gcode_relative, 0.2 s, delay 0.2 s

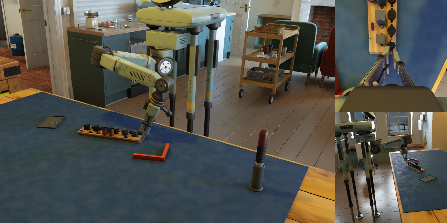R 574 152 48, 13 -34 -93, -95 -33 -1, 6. Base. Camera 1718 994 707, -79 -49 -37, -54 84 2

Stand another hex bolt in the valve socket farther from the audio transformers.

G91 G1 X-0.3 Y0.9 Z-1.7 A0.0 B0.0 C0.0 S3.6
